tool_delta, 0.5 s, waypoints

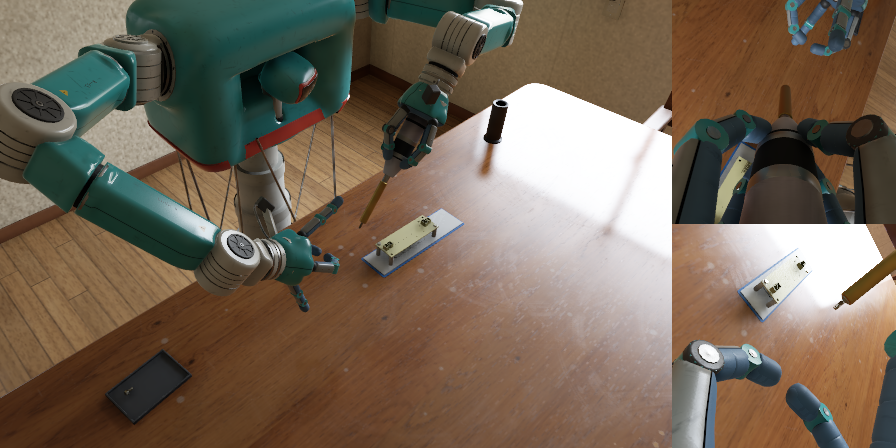R -14 655 643, 60 53 60, 75 -10 -66, 10, tips 0 -12 111, 93 0 111, 0 11 111, -95 0 109. L 104 543 758, -45 76 -48, -70 -63 -34, 26, tips 0 21 121, 20 0 122, 0 -19 122, -19 0 122. Base. Camera 816, 0 67 74, 100 -1 0

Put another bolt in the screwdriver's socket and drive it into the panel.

R450471451511478425501t500500500i502500498m500500500r500500500 L492471504521499443485t500475484i458506460m501537468r541508464 B500500500
